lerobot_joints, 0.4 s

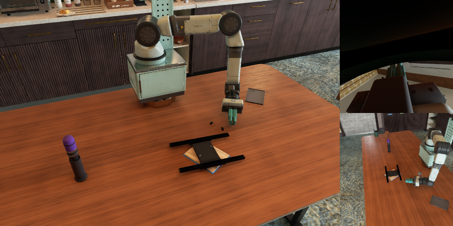R joints -69 79 -7 99 -81 72 -4, 380 236 813, 85 -49 -19, 50 87 0, 6. Camera 1099 -329 1505, -76 28 -59, 35 94 -1
{"j1.pos": -69.3, "j2.pos": 78.6, "j3.pos": -7.3, "j4.pos": 98.7, "j5.pos": -81.0, "j6.pos": 72.2, "j7.pos": -4.0, "grip.pos": 6}

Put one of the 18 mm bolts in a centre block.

{"j1.pos": -69.7, "j2.pos": 78.3, "j3.pos": -7.3, "j4.pos": 101.1, "j5.pos": -81.3, "j6.pos": 71.8, "j7.pos": -1.9, "grip.pos": 0}
